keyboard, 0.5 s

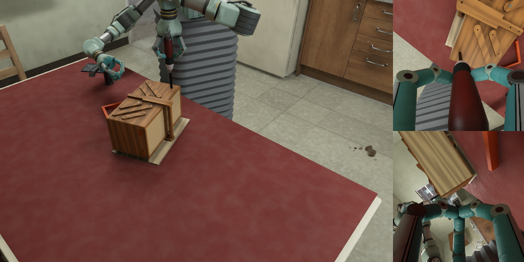R -366 708 1347, 68 27 -68, 51 49 71, 0, tips 0 -7 132, 7 4 133, -6 5 133. L -102 525 1152, 0 100 0, -85 -1 -52, 27, tips 0 29 133, 16 -8 132, -16 -6 131. Base. Camera 835, 0 61 79, 100 1 0

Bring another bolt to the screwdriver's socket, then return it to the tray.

L> r27 s1 x15 index 1 1 -1
